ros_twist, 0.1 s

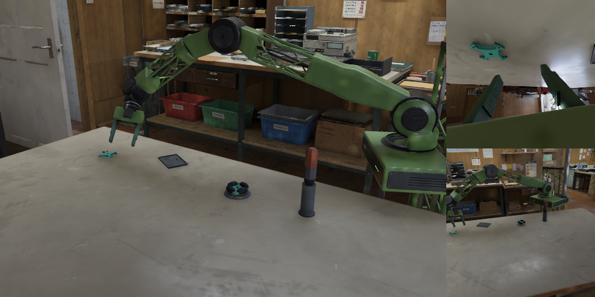R 1099 -38 61, 5 72 -69, -98 -11 -18, 76. Base. Camera 509 1395 599, 13 -93 -35, -99 -14 0

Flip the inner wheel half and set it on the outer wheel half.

twist: {linear: {x: 0.139, y: -0.066, z: -0.026}, angular: {x: 0.19, y: 0.45, z: -0.45}}
gripper: {position: 0.076}
cmd_vel: {linear: {x: 0.000, y: 0.000}, angular: {z: 0.00}}
